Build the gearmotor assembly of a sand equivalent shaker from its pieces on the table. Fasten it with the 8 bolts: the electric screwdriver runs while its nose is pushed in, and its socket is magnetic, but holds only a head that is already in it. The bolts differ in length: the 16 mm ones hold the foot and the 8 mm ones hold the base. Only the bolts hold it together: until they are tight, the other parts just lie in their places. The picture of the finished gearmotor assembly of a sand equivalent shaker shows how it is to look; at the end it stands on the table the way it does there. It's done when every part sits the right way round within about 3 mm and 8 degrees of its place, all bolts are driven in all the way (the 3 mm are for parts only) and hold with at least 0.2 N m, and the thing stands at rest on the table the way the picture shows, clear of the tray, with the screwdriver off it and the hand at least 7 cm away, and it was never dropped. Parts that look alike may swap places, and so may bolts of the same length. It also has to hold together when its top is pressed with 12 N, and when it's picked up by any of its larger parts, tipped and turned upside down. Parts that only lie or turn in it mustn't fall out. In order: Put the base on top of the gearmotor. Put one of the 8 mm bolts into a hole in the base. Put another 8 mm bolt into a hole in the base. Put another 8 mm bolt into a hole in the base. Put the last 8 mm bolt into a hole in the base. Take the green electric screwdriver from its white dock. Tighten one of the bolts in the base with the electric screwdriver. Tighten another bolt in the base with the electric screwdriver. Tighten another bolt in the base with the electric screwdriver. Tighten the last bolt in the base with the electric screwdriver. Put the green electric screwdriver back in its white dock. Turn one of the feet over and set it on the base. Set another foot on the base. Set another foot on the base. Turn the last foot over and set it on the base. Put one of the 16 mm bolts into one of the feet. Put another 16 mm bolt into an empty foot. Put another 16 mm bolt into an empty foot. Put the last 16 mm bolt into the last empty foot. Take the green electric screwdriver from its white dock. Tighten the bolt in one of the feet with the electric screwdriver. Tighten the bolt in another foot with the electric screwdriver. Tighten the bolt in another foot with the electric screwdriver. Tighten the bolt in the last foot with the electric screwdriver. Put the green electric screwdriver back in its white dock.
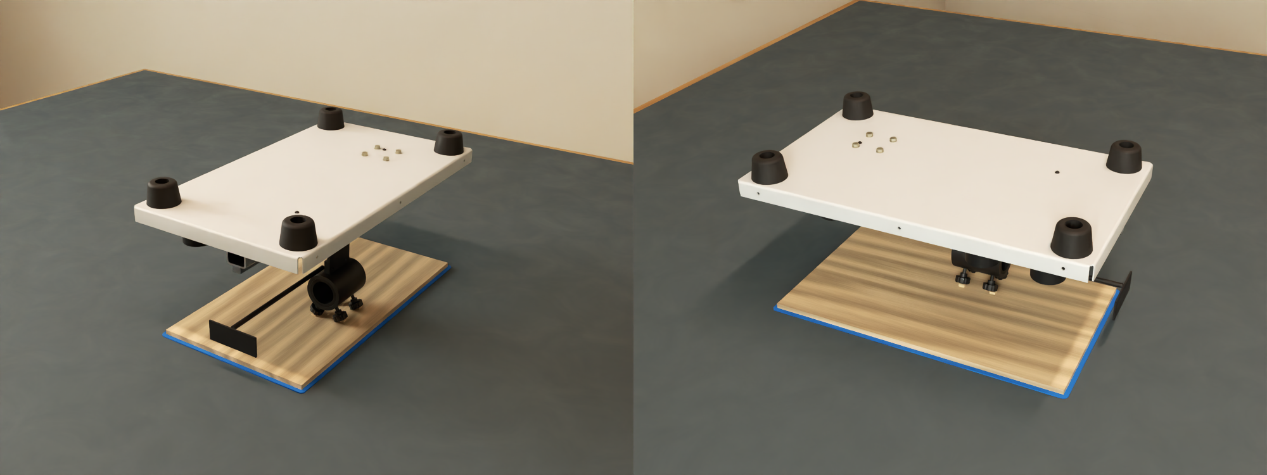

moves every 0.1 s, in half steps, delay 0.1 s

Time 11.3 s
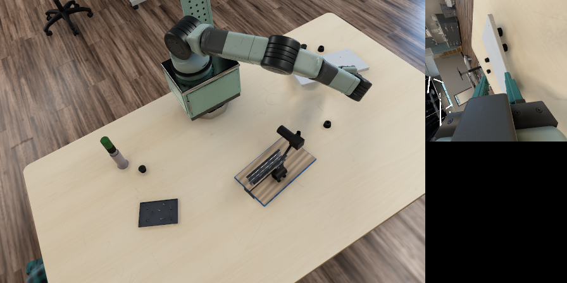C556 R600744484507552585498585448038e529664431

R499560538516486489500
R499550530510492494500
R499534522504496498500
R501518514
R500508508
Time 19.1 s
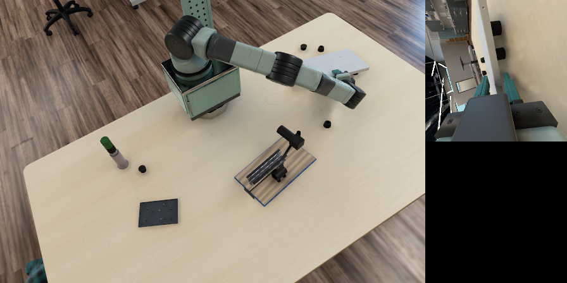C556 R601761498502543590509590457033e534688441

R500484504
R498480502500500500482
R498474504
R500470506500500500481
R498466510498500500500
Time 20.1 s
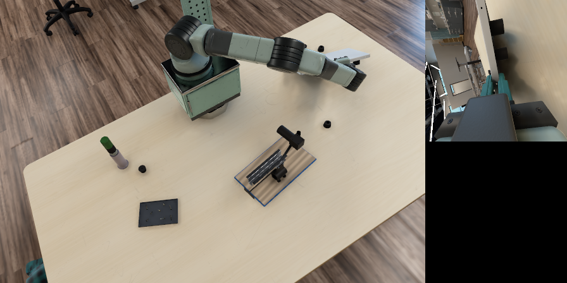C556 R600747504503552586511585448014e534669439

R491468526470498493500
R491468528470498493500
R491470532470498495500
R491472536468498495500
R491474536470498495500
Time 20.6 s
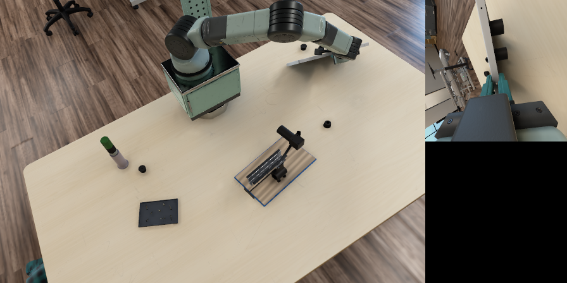C556 R598739512507573568515566427014e533646450

R491478536470498495500
R491480538470498493500
R491484538470498493500
R492486540470500495500
R491490538470500495500
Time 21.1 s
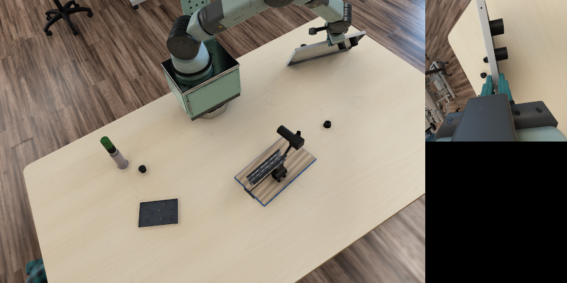C556 R596732523512590542519540410014e529627477

R492492540470498493500
R492494542470498493500
R492494546468500495500
R490498544468500495500
R491500536474498495500
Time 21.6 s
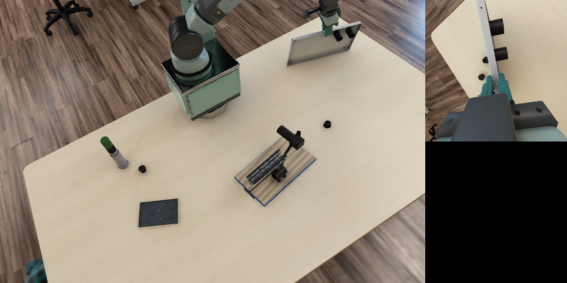C556 R593729533516597519520515403014e524622498

R493500526482498495500
R495502516490500498500
hold
R500502500498498500500
hold
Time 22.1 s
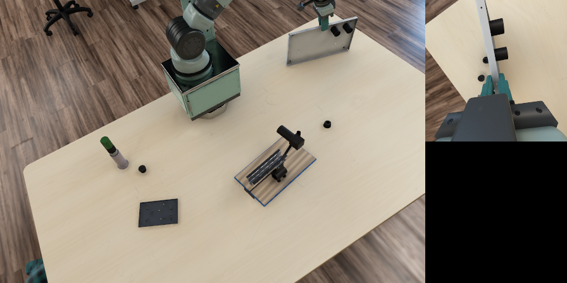C556 R592729540520598504521500402014e520623512

hold
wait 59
R500506500498500500540
R500506500498500500540
R500506500500500500540
R500500502500498500530
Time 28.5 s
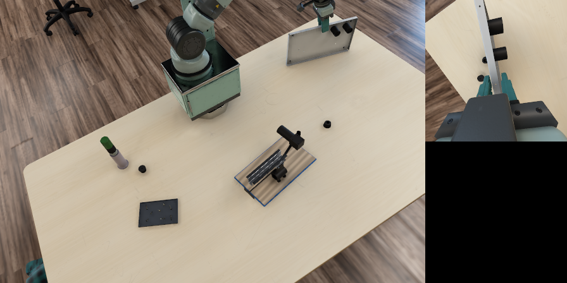C556 R592730539520598504521500402032e520623512

hold
R500500500500500500500
hold
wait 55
R500498500
R500486500
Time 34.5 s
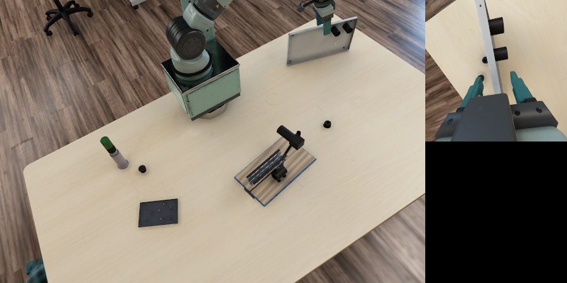C556 R592730539520598504521500402062e520623512

R504474500
R516458499498500506500
R530450499497502514500
R544470498495502520500
R556498498495500524500
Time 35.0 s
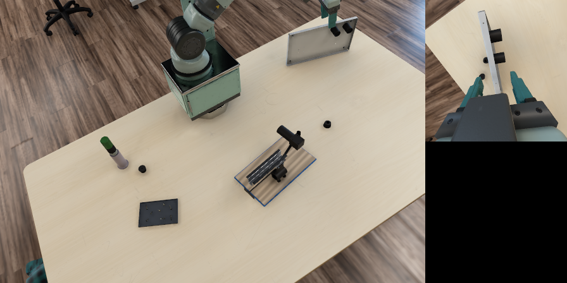C556 R598720539511599502520499402062e524627511

R548514496495500520500
R528520497496502512500
R510518500
R502510500500500502500
R500502500
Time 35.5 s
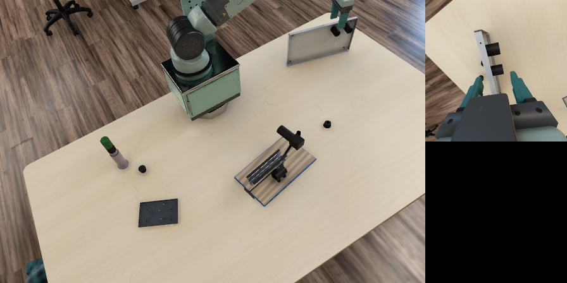C556 R605724539500600499520499402062e531642511

hold
hold
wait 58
R502504500
R502510500
R500522502
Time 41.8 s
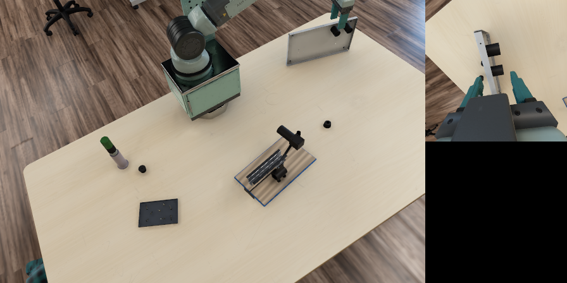C556 R605724539500600499520499402062e532643511

R500536502
R500550502
R500558500
R498558498
R498550496
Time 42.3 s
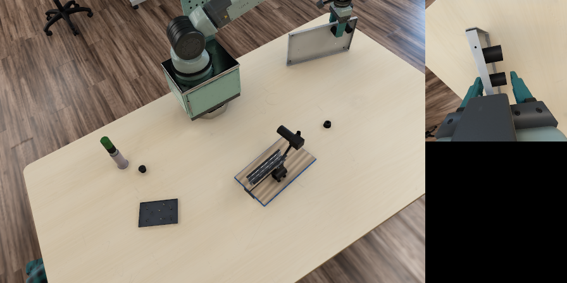C556 R605738539500600499520499402062e534650512

R500536498
R504522500
R504510502
hold
hold
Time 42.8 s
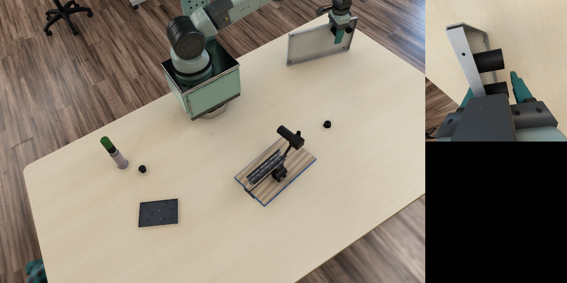C556 R605744539500600499520499402062e535654512

R500500500500500500460
R500500500500500500460
R500500500500500500460
R500500498500500500490
R500500498500500500490
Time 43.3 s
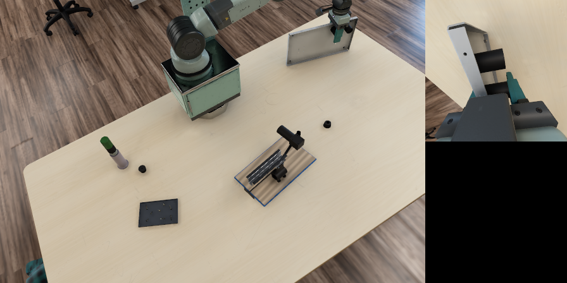C556 R605744539500600499520499402045e535654512

R500500500500500500490
hold
hold
hold
hold
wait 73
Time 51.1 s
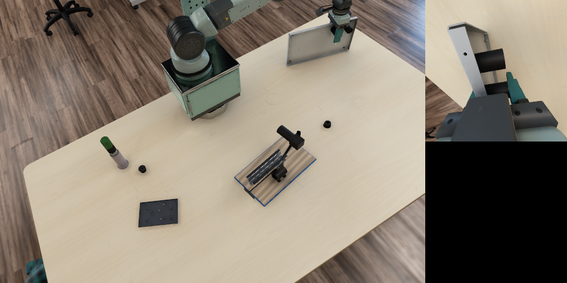C556 R605744539500600500521500402045e535654512

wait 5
R500498498
R498492498500502496500
R494486498500502492500
R488478500502500488500
R484472499503500486500
R480470499504498488500e472436503
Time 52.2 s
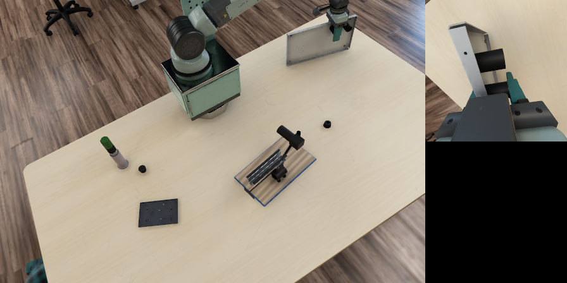C556 R604741538506600500520499402045e533647512

R480468499503498486500
R478462497503500484500
R478456491505502482500
R469446483509504480500
R467440471511510478500
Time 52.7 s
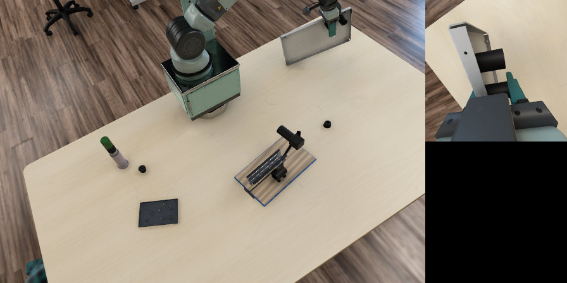C556 R598732537524597504519500402045e524628512

R472442461515516481500
R478446455518520487500
R486454451518524493500
R492460448520526495500
R498466444520526495500
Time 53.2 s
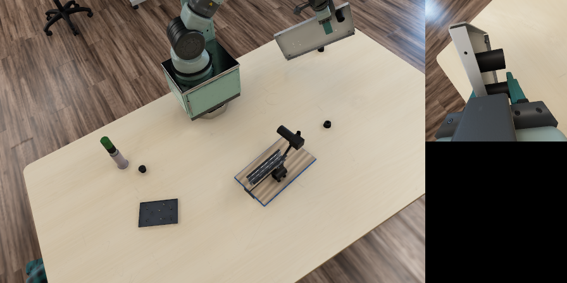C556 R592718525540591513501513401045e512610503

R502472438520526497500
R503476432520526497500
R503480430520526497500
R501486428520526497500
R497492424520526495500
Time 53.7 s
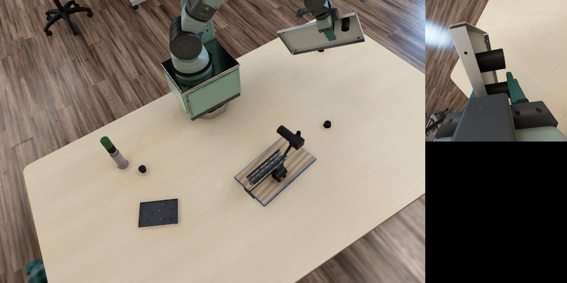C556 R592712507547586518478532408045e509604485

R495494418520528493500
R495494414520526493500
R492496406520526493500
R490498404518526493500
R484498403518526491500
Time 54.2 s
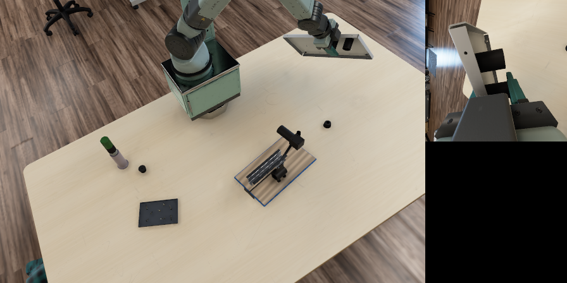C556 R591712484558579519458549423045e505604460

R480496407518526489500
R476496405518526489500
R470496403518526487500
R464498405516526487500
R461502411516526487500
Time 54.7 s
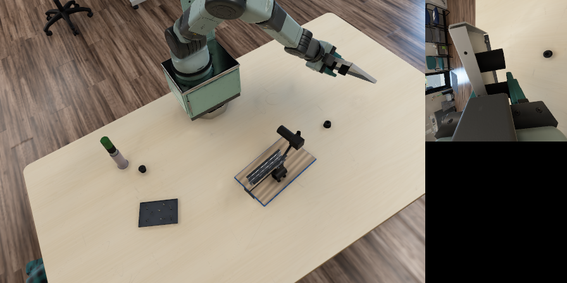C556 R585711458570570515448564444045e493610432

R457502414515526485500
R451500416513526483500
R447498414511526484500
R449500418511526484500
R449504420511526484500
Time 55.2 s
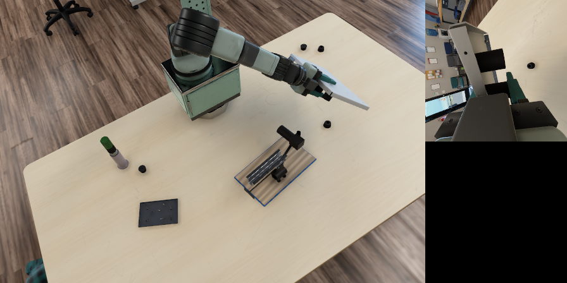C556 R572712434581558503446577465045e473620410

R445506422511526482500
R441508430511526482500
R435510436509526482500
R432514439507528480500
R434516445507526480500
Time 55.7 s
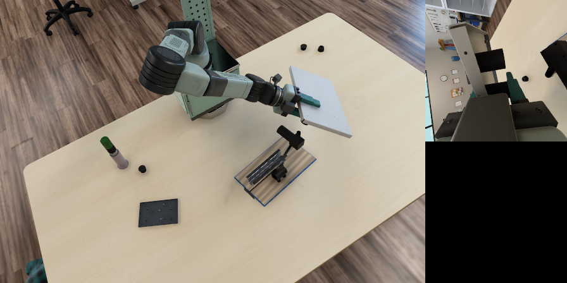C556 R556715414588544485454587485045e448635398

R434518449507526480500
R432518453505528480500
R434518461503526480500
R434522463501526478500
R441520466501526478500
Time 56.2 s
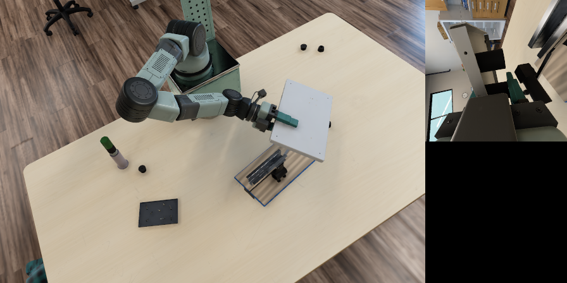C556 R538720401589529464469595499045e424657394

R443520468501526480500
R445516472499526480500
R447516474497528480500
R449518476497528480500
R451518476497528480500
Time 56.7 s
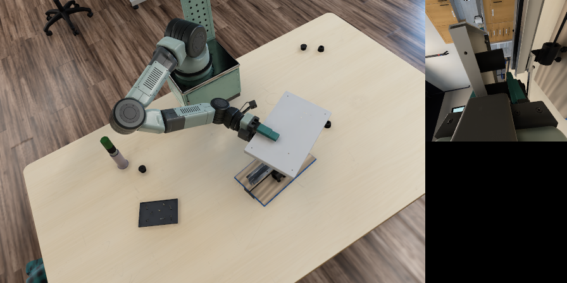C556 R521726392579510439489599503045e405686402

R453518478495528482500
R457522482495528486500
R472528491498520492500
R484532497500510496500
R494530500500504498500
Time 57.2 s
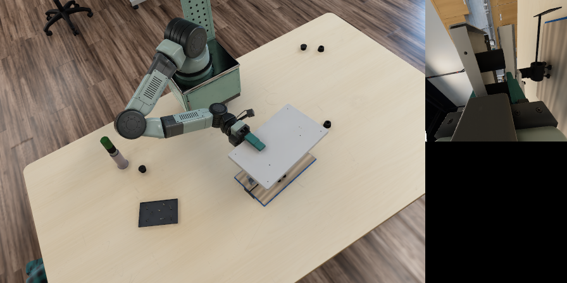C556 R511734388565502424499600501045e401703409

R500528500
R502522500
R502516500
hold
R500500500500500496500
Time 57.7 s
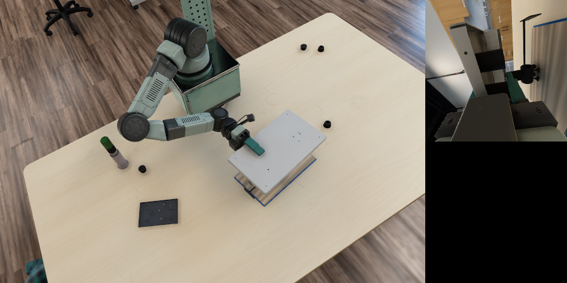C556 R511739388564502423499600501045e402707410

hold
hold
R502496500
hold
hold
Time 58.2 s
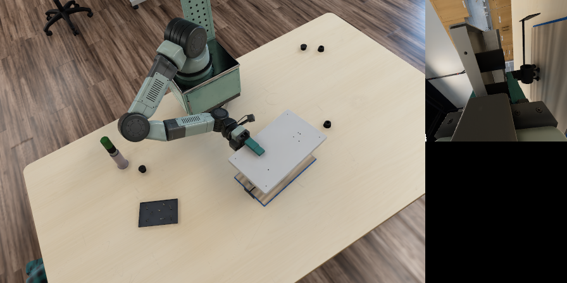C556 R511739388564501423500600501045e402707410

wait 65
R498498500
R496502498496500498500
R496504496496502498500
R498504496
R498502498
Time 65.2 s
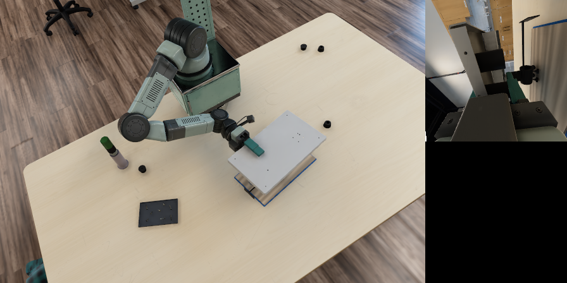C556 R511740388564500423500600500045e402708410

R500502500
R500502498
R498502500
R498502500
hold
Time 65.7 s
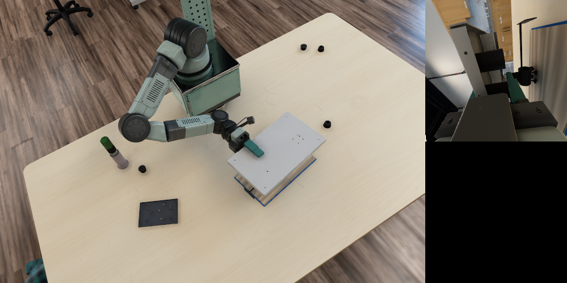C556 R510741387564500423500600500045e402709410

hold
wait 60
R500500500500500500523
hold
hold
hold
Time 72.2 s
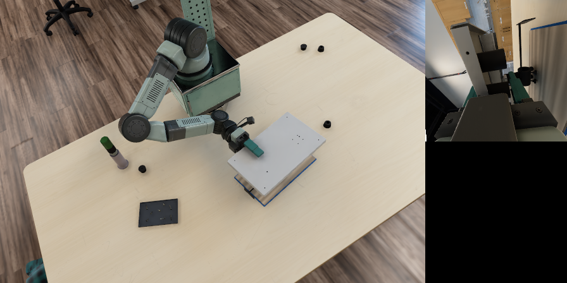C556 R510742387563500423500600500062e402709410

hold
hold
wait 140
R496500500
R484500497
R470500493
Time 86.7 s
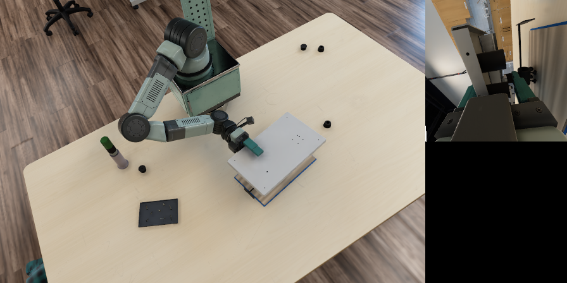C556 R510742387564500423500600500068e402709411

R462498489
R455498486
R447500484
R439500482
R435500483
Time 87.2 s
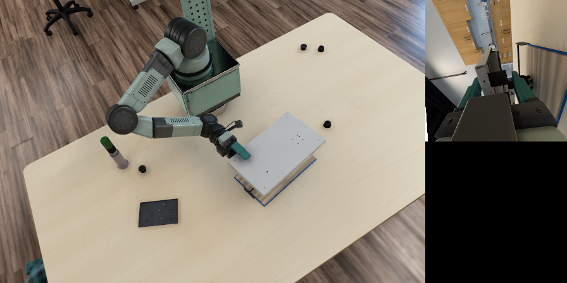C556 R497742384564500423500600500068e393701414

R433500481
R433500481
R431496481500500502500
R431486477502500502500
R431482473506502506500
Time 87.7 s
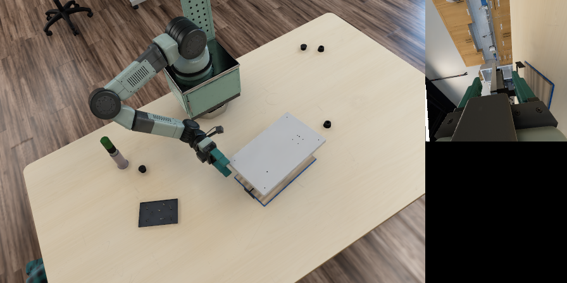C556 R479741378564500423500600500068e381688422

R439480472516502511500
R449480472527504517500
R453484472531504521500
R453486472533504523500
R453490476531504521500
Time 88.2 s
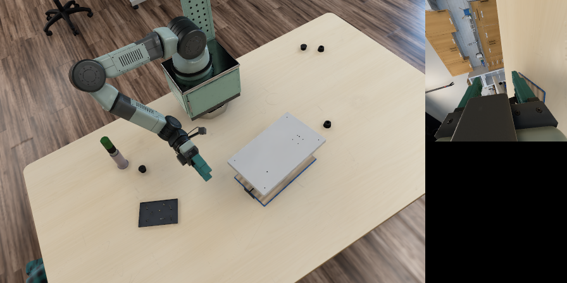C556 R463736371560525424486597521068e379660427

R451492476531504521500
R449496474531502521500
R447496470531502521500
R443496472531504521500
R441498474531504523500
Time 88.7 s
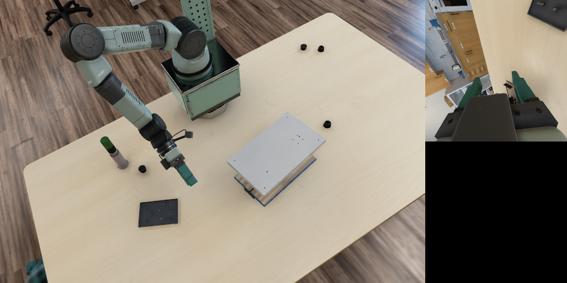C556 R449734363550557435469582548068e388633430

R443500478531504523500
R445500480531504521500
R443502482531504521500
R443504484531504521500
R443506488533504521500
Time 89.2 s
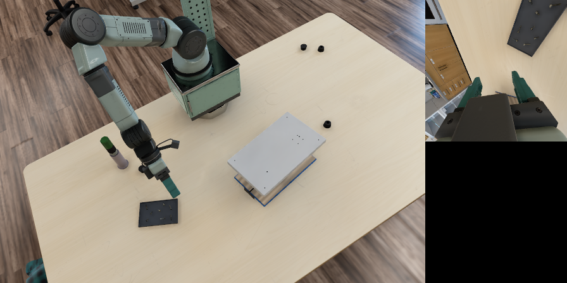C556 R433734358533582454457557570068e391625434

R442510490533502521500
R440516492531502523500
R442520494531504523500
R444524492531504521500e516524459
R446530492531504521500
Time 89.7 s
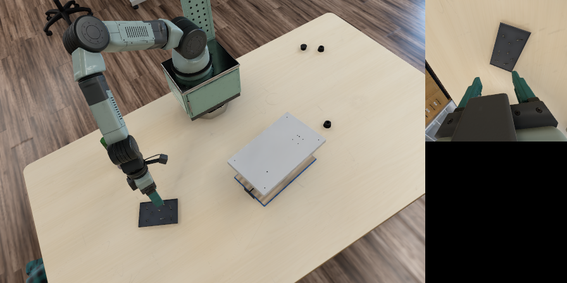C556 R417738355514597481451524584068e394627428

R454540496529504519500
R462548497525502517500
R480542499514500511500
R494530498
R498514498
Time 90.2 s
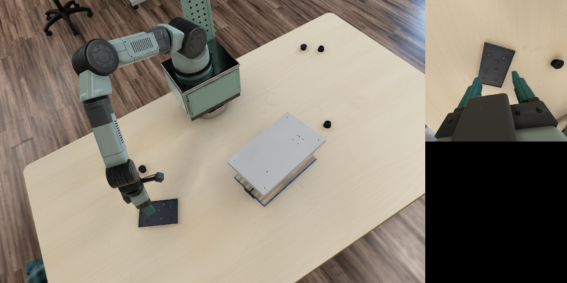C556 R408748354500600501451499587068e399637416

hold
hold
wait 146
R500492500
R498480498500498500485
R492490494498486502500e492498506
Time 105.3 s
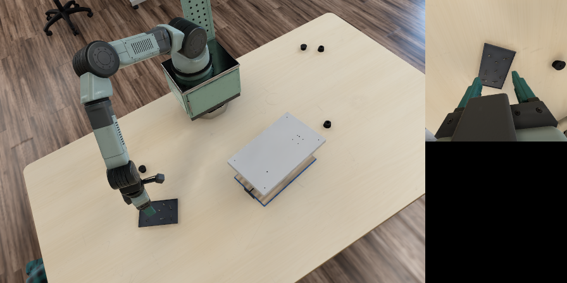C556 R408748354500600501451499587068e399637416

R488510490494472504468
R486528491494464506500
R490532490492462506477
R492536492492462506500
R494536496494462506492e488522498
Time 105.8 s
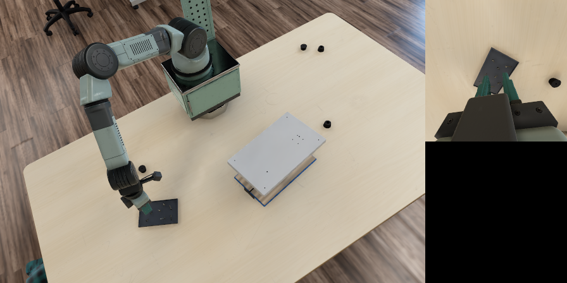C556 R405752352497600496431501572022e397640415

R496534498492462506500
R496534498492464506500
R498534498494468504500
R500532498494472504500
R500528500496482504500
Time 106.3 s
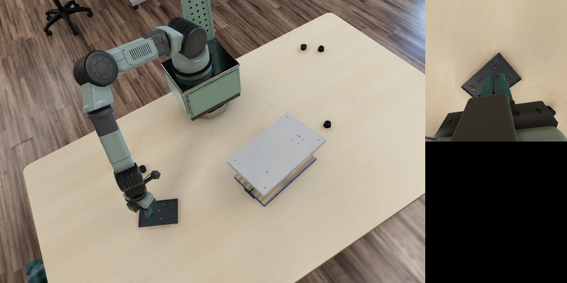C556 R404762351494599488411500545014e395646414

R500522500
R500514500
hold
hold
hold
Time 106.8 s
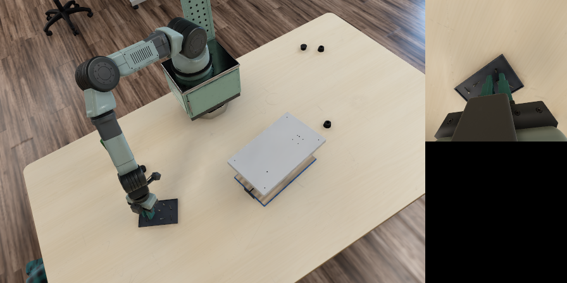C556 R404767351494599485407500538014e396648413

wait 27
R500500500500498500500
R500504498500492498500
R500508498500488498500
R500510498500492500500
R502510498
